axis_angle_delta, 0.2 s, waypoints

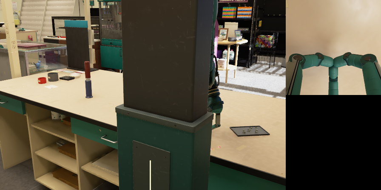R 419 114 28, -4 20 -98, 25 95 18, 1, tips 0 -8 136, 7 4 135, -8 5 136. Base. Camera -713 -377 543, 77 57 -28, 60 -80 -1

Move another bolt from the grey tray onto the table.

position: -1.2 1.1 -0.8; rotation: -0.56 0.04 -0.82 9.1; gripper: 0.0; thumb: 0.0 0.4 -0.3; index: -0.3 -0.2 -0.2; middle: 0.4 -0.4 -0.4
base: 0.0 0.0 0.0
